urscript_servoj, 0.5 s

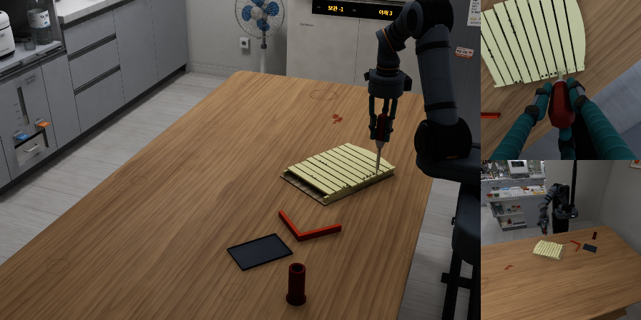R joints 3 55 24 103 -18 61 109, 401 -318 167, -1 -2 -100, -5 -100 2, 32. Torso joints 710. Base. Camera 192 1249 945, 34 -80 -49, -92 -39 -2
servoj([0.0547, 0.9662, 0.4182, 1.8038, -0.3073, 1.0610, 1.8954])
rq_move(190)
set_torso([0.710])
set_base([0.000, 0.000, 0.0000])

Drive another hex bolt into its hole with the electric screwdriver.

servoj([0.0513, 0.9704, 0.4226, 1.8090, -0.3036, 1.0494, 1.8982])
rq_move(216)
